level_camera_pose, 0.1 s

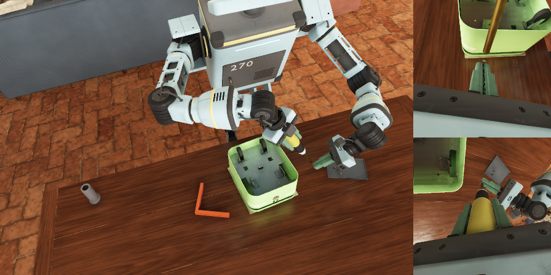R 179 817 628, 49 87 2, 63 -37 68, 36. L 279 979 635, -74 67 -4, -6 0 100, 2. Base. Camera 1862, -10 77 63, 99 13 0
R545704407549587502563463568036 L570745409426567496494500600002 B500500500

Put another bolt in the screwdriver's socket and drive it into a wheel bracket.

R545704407550587502563462568026 L570745409426567496494500600000
